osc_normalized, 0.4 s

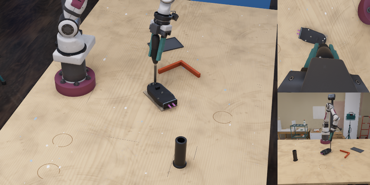R 333 43 174, -13 -23 -97, -85 52 -1, 32. Camera 686 -1460 1160, -21 77 -60, 96 26 -1

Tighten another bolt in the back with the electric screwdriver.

[0.001, 0.000, -0.040, 0.000, 0.000, 0.000, 0.99]
